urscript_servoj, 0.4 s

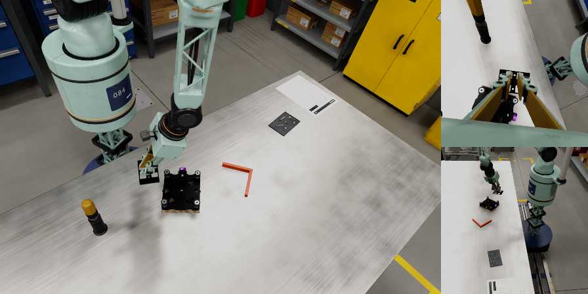R joints 15 52 135 128 -20 -6, 413 -195 151, -38 -18 -91, -68 72 14, 17. Torso joints 303. Base. Camera 876 -629 1011, -26 59 -76, 86 50 9
servoj([0.2606, 0.9162, 2.3500, 2.2273, -0.3541, -0.1105])
rq_move(230)
set_torso([0.303])
set_base([0.000, 0.000, 0.0000])

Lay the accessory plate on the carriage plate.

servoj([0.1419, 0.9447, 2.1899, 2.4868, -0.4418, -0.0824])
rq_move(255)
set_base([0.000, 0.000, -0.0003])
